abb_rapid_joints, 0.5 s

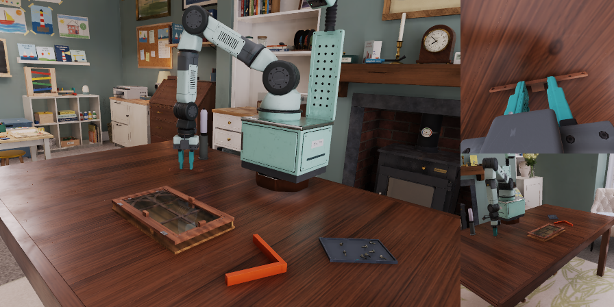R joints 64 54 4 125 -68 4 -37, 175 -345 21, -1 0 -100, 68 -73 -1, 29. Camera 949 649 395, -70 -67 -25, -70 71 3
MoveAbsJ [64.4,53.7,4.0,125.2,-67.9,3.8,-37.1], vmax, fine, tool0;
g_MoveTo 29.3;

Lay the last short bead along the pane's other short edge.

MoveAbsJ [62.4,53.9,2.9,125.3,-67.5,2.8,-36.2], vmax, fine, tool0;
g_MoveTo 29.6;
